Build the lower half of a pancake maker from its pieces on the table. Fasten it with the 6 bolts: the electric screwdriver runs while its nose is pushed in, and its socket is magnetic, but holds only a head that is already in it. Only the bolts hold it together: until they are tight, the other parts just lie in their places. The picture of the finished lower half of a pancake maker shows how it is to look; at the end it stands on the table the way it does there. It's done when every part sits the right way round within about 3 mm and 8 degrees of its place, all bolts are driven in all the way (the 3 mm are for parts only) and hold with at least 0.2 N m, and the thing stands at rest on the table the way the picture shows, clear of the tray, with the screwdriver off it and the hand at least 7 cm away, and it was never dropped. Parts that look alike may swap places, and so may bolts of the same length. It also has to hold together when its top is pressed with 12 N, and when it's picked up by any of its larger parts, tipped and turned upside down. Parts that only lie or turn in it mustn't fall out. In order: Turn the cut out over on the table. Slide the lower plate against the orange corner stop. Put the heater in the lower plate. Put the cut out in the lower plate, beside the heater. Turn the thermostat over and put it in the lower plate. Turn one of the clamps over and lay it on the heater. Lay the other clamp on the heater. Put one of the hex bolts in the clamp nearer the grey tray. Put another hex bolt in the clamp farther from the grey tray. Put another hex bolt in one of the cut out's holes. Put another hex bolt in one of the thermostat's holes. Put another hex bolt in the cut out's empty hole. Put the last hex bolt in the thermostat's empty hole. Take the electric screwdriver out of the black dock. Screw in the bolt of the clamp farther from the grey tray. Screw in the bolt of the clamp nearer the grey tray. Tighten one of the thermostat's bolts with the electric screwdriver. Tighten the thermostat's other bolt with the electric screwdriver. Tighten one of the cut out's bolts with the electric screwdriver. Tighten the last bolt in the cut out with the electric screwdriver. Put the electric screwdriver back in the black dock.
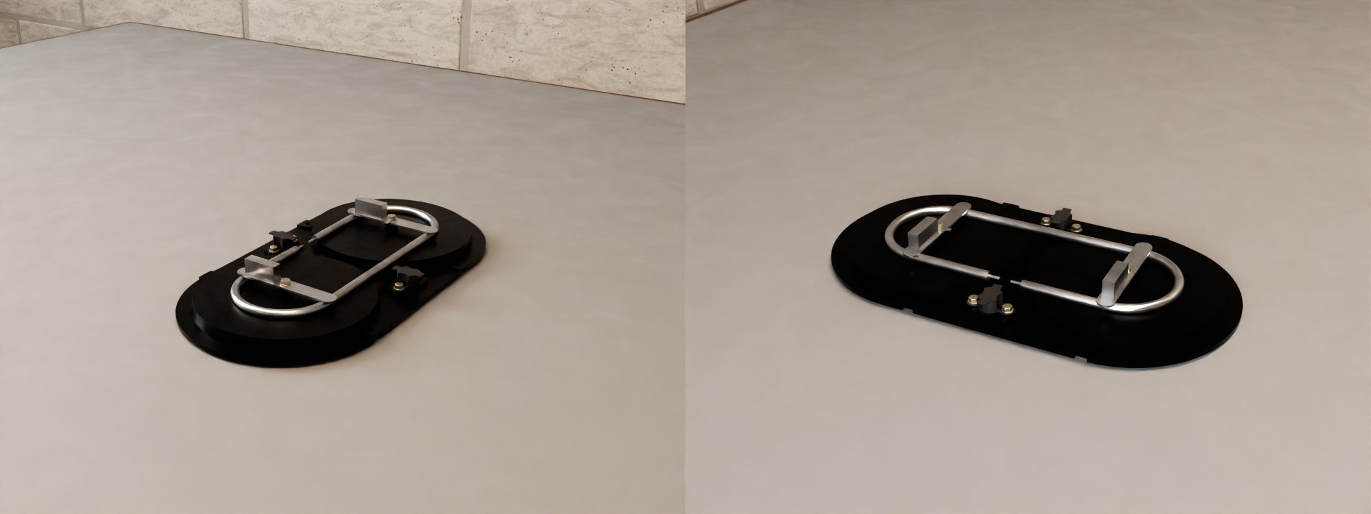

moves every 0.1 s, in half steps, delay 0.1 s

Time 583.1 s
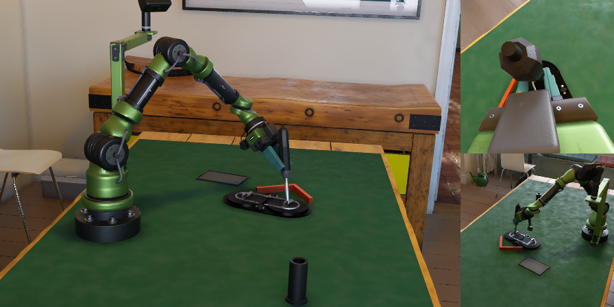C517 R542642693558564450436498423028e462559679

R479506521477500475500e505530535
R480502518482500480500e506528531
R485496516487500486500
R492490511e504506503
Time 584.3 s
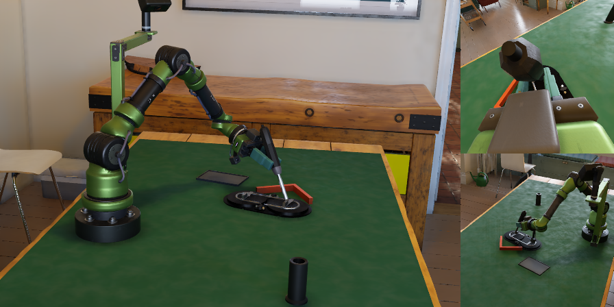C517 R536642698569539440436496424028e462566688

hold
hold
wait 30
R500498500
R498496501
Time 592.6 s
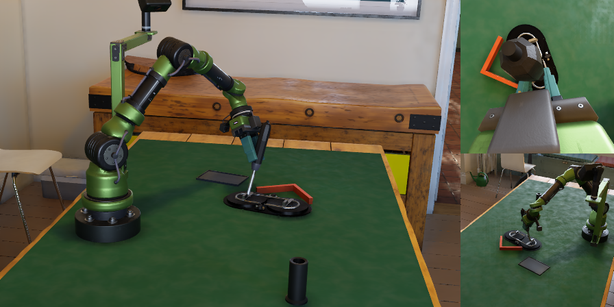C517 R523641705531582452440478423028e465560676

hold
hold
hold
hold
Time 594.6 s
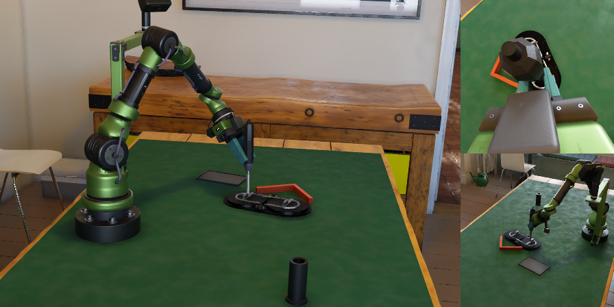C517 R517640703551576459437501423028e456552671

hold
hold
hold
R497498499
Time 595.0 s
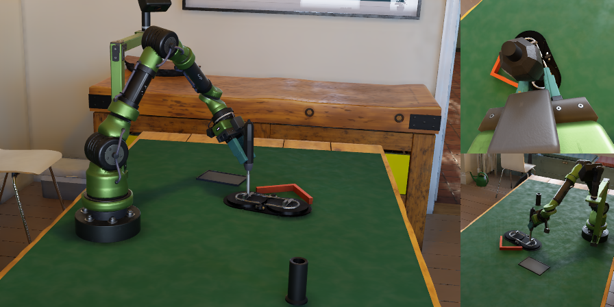C517 R517640703551576459437501423028e456552671

R498490501
R498488501
hold
hold
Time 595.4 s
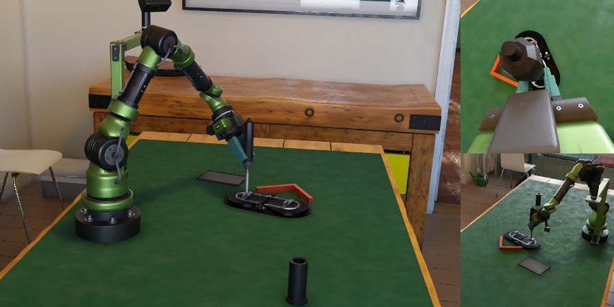C517 R516639703549577460437500423028e455552670

hold
hold
hold
hold
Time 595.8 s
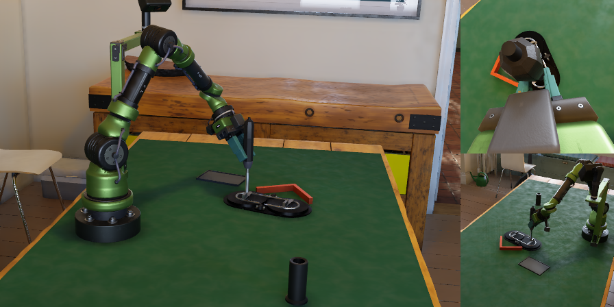C517 R516639703549577459437500423028e455551670

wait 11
R500496500
R500492500
R502490499
R502490499
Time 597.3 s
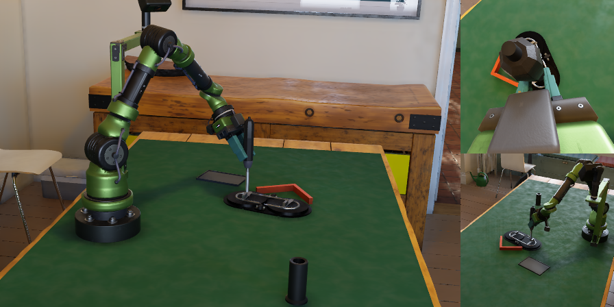C517 R516638703549577459437500423028e455551670

R500492500
R498492501
R499492503
hold
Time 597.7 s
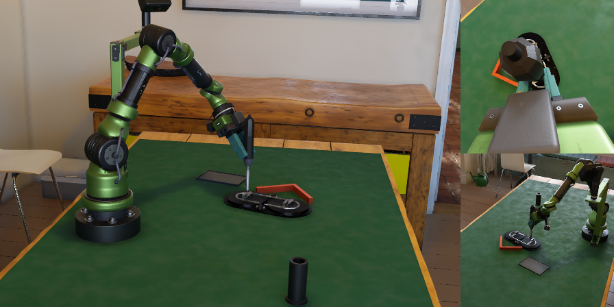C517 R516636703549577459437500423028e454551669

R500498500
R499500498499500498500
hold
hold
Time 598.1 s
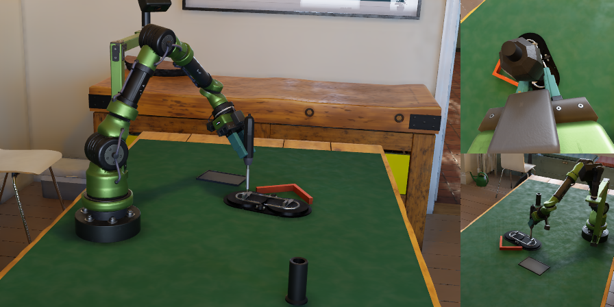C517 R516636703550577459437500423028e454551669

hold
hold
hold
hold
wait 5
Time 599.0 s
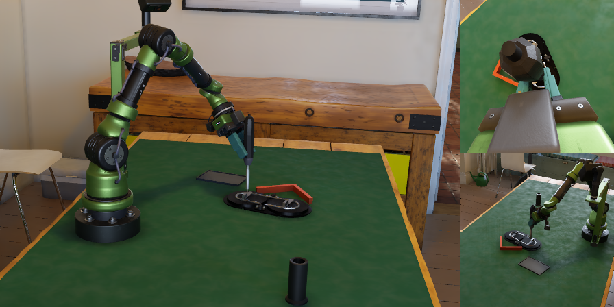C517 R516636703550576459437500423028e454551670

hold
hold
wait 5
R501496502
hold
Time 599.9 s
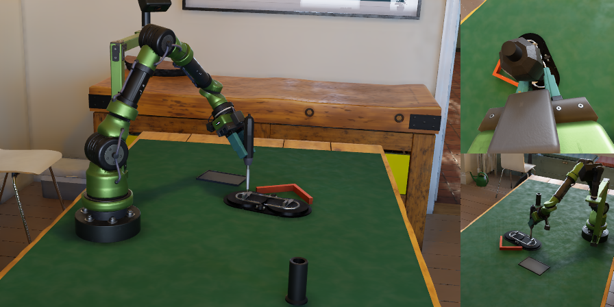C517 R516636703550576459437500423028e454551670

R501496502
R500496500
R500496500
R500496500
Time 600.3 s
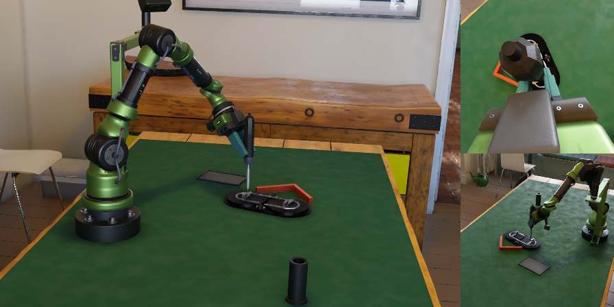C517 R517635703550576459437500423028e454551670

hold
hold
hold
hold
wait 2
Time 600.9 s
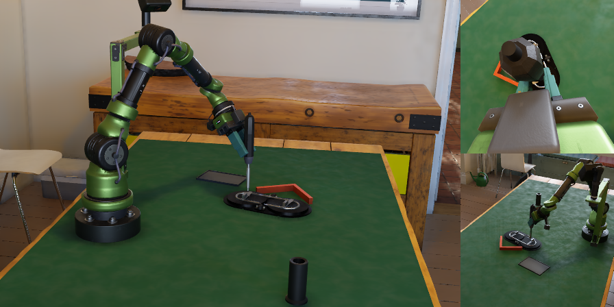C517 R517635703550576459437500423028e454551669

hold
hold
hold
hold
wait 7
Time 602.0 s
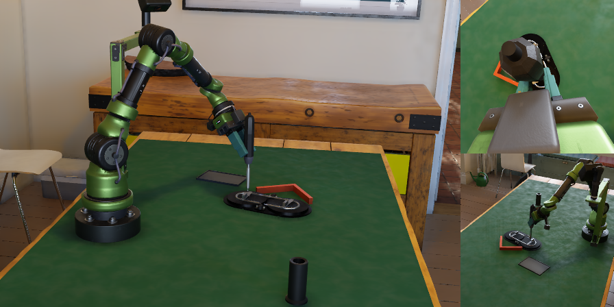C517 R517635703550576459437500423028e454551669

R498500501
R498504501
R497510499
R497512499
R498512501
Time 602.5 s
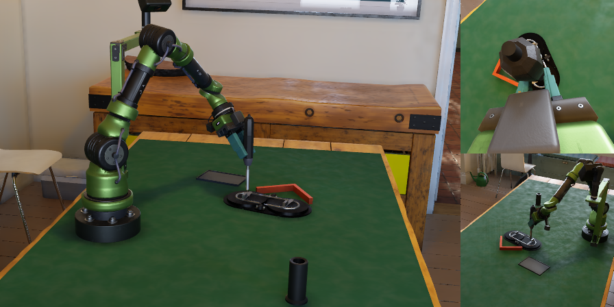C517 R516637703550576459437500423028e454551670

R500508500
R500504500
R500502500
R498504501
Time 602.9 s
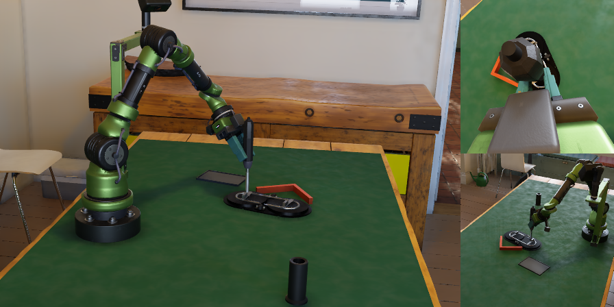C517 R516639703550576459437500423028e455551670

hold
R500502500
R501506502
R501506502
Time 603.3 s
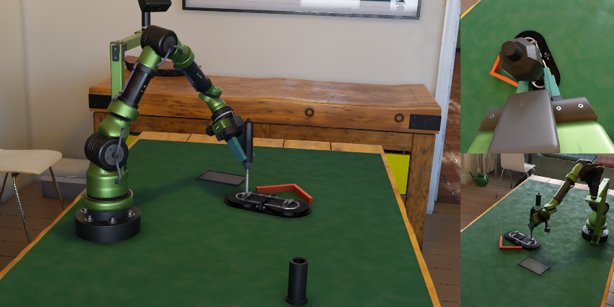C517 R516640703550576459437500423028e455552671

R501502502
R501500502
hold
hold
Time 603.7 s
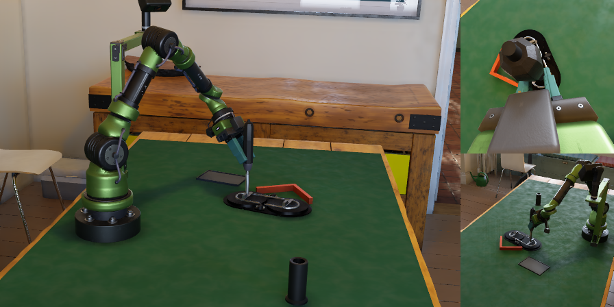C517 R516640703550576459437500423028e456552671

hold
hold
hold
hold
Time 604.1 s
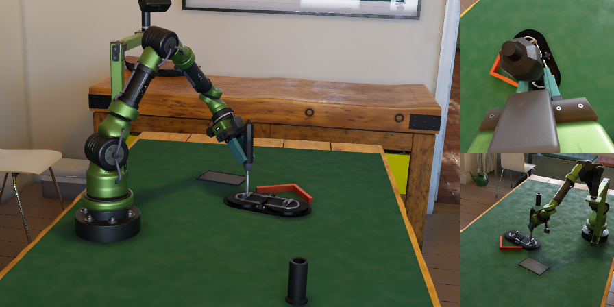C517 R516640703550576459437500423028e456552671

hold
hold
hold
hold
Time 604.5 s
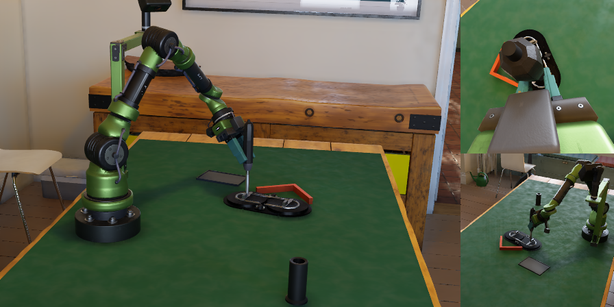C517 R516640703550576459437500423028e456552671

hold
hold
hold
hold
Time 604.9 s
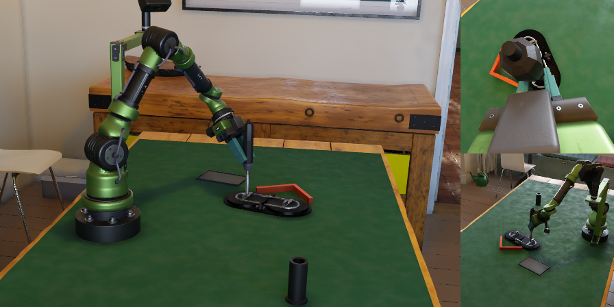C517 R516640703550576459437500423028e456552671

R500500500
R500504500
R497506499
R497512499
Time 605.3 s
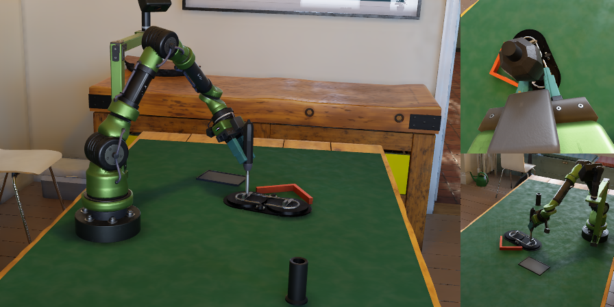C517 R516640703550576459437500423028e456552671

R499514498
R498514496
hold
hold
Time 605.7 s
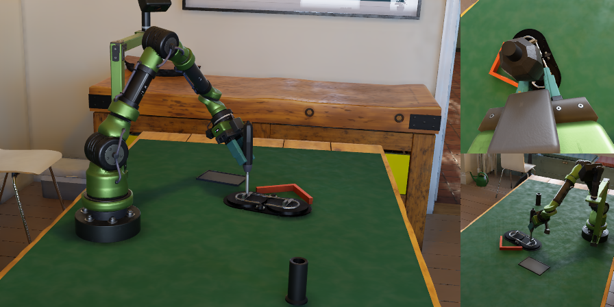C517 R516641703551576459437501423028e456552672

hold
hold
R498512496
hold
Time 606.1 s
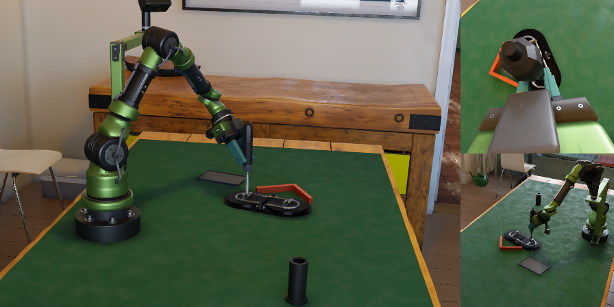C517 R516641703551576459437501423028e456552672

R499512498
R499514498
hold
R498514496
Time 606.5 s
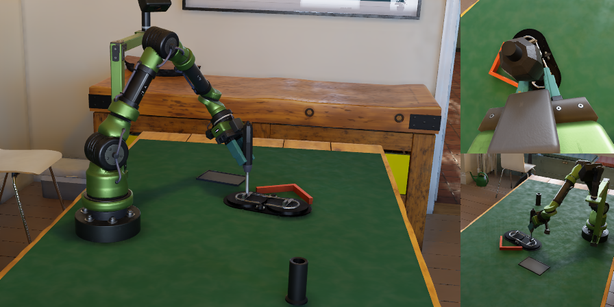C517 R516642703551576459437501423028e456553672

hold
R498514496
hold
R498514496
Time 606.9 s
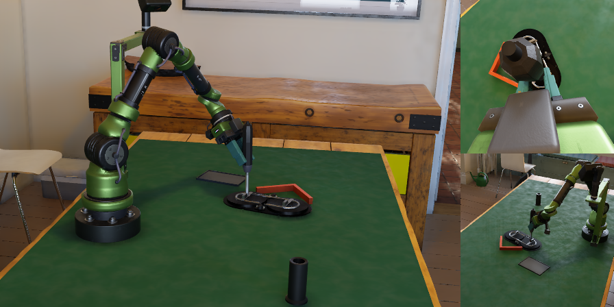C517 R516642703551576459437501423028e456552672

hold
R498516496
hold
hold
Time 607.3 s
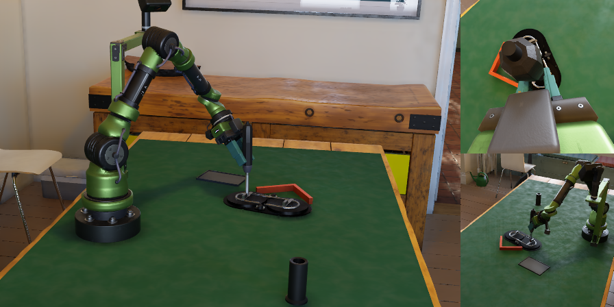C517 R516642703551576459437501423028e456552672

hold
hold
hold
hold
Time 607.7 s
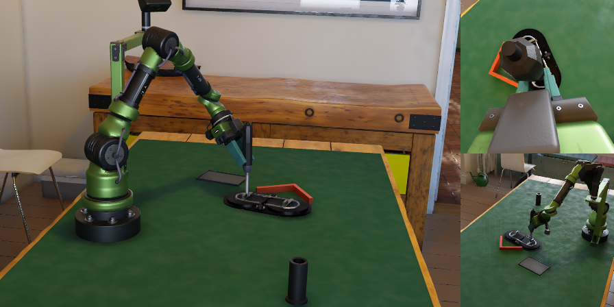C517 R516642703551576459437501423028e456553672

hold
hold
hold
hold
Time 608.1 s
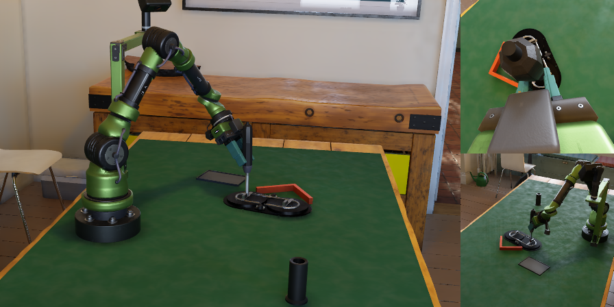C517 R516642703551576459437501423028e456553672

hold
hold
hold
hold
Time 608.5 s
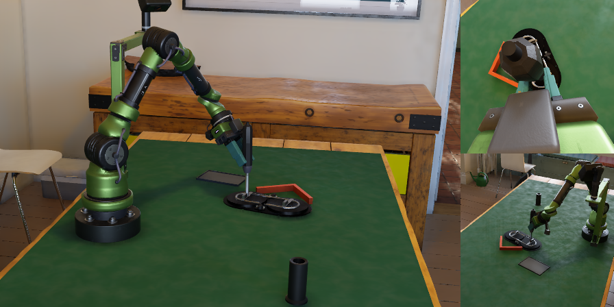C517 R516642703551576459437501423028e456553672

hold
hold
hold
hold
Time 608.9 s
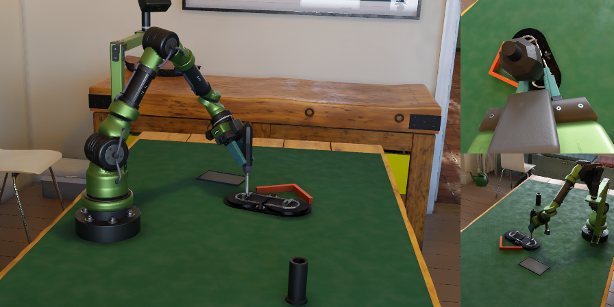C517 R516642703551576459437501422028e456553672

hold
hold
hold
hold
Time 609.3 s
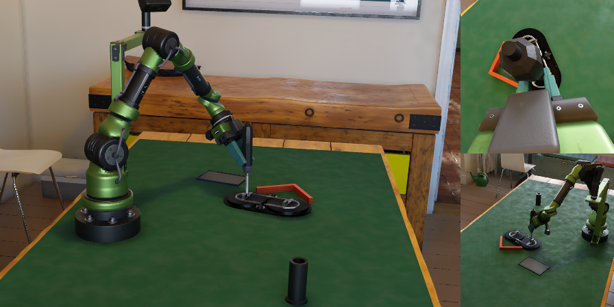C517 R516642703551576459437501422028e456553672

hold
hold
hold
hold
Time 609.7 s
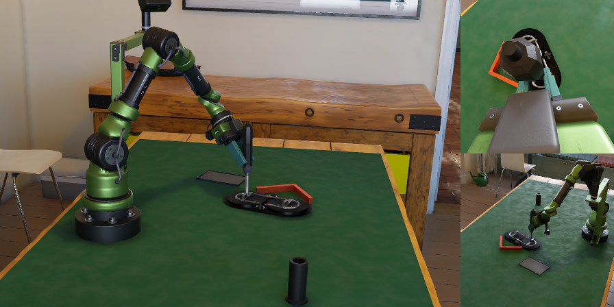C517 R516642703551576459437501422028e456553672

hold
hold
hold
hold
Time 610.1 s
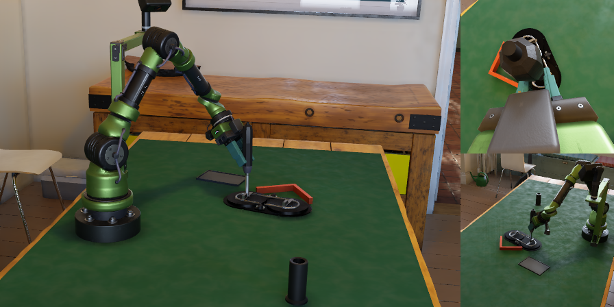C517 R516642703551576459437501422028e456553672

hold
hold
hold
hold
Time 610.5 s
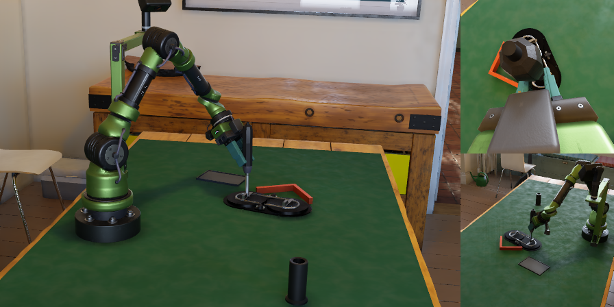C517 R516642703551576459437501422028e456553672

hold
hold
hold
R498510496
R499506498
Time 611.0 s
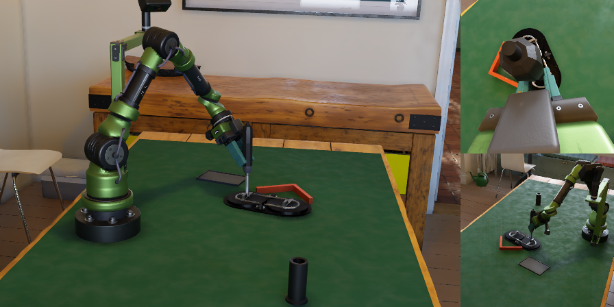C517 R516642703551576459437501422028e456553672

R504500498500500504500
R511496499501500511500
R517494499502498519500
R525498497504496527500
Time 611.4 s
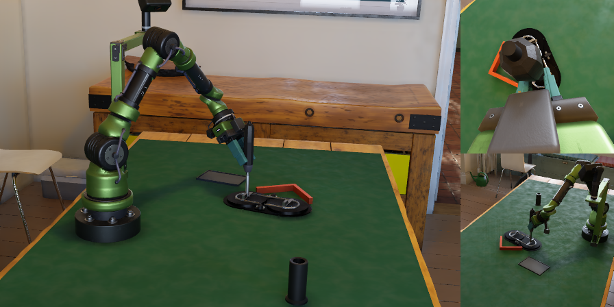C517 R517641703548578459437499423028e457553671

R531500496505496535500
R535504495506496537500
R535508495506496537500e553530486
R531506496506496532500
